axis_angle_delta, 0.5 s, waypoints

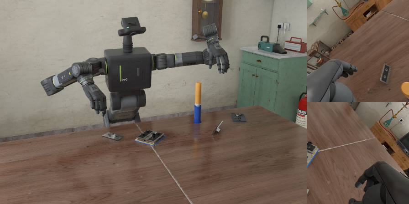R 592 -265 183, 0 1 -100, 89 45 1, 14, tips 15 26 124, 15 67 126, 7 43 74, -10 40 66, -22 39 60. L 484 392 313, 0 0 -100, -100 -3 0, 96, tips 15 12 123, 21 -106 124, 4 -106 125, -13 -107 122, -28 -104 102. Base. Camera 1869 -400 671, -90 28 -33, 30 95 -2

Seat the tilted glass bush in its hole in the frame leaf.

right position: 0.0 0.3 0.1; rotation: -1.00 0.00 -0.05 0.1; gripper: 1.4; thumb: 0.0 0.1 0.0; index: 0.0 0.0 0.0; middle: -0.1 0.0 0.0; ring: 0.0 0.0 0.0; little: 0.0 0.0 -0.1
left position: 0.0 0.3 -0.1; rotation: -1.00 -0.05 0.05 0.2
base: -0.4 14.0 -0.1
